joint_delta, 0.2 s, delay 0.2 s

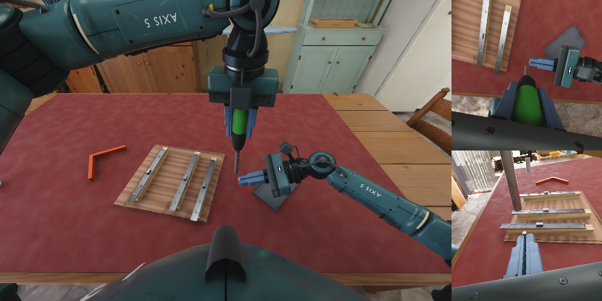R joints 31 46 -50 105 -64 50 -76, 405 -50 109, 0 94 -34, 100 3 9, 2. L joints 106 10 -84 91 -74 98 75, 400 -29 299, 1 1 -100, -16 -99 -1, 30. Torso joints 356. Base. Head 0 45. Camera 111 0 527, 71 0 -71, 0 -100 0

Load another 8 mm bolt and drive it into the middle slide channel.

R475488509499533486508498 L492500495504494492504470 B500500500 E501500
